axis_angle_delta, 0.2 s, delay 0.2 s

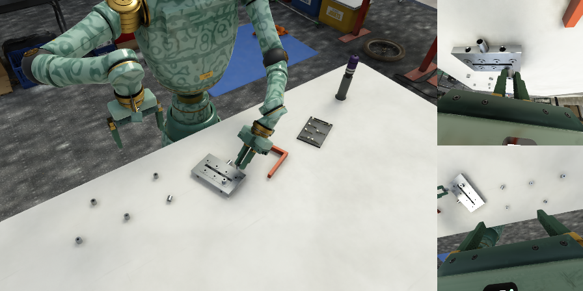R 424 -379 289, 0 0 -100, 0 -100 0, 110. L 523 -99 73, 10 -63 -77, 100 5 9, 15. Base. Camera 1048 -539 911, -56 37 -74, 55 83 0

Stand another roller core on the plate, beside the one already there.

right position: 0.0 0.0 0.0; rotation: 0.52 -0.82 0.22 0.1
left position: 0.8 -1.5 -2.5; rotation: -0.14 0.75 0.64 6.3; gripper: 0.0
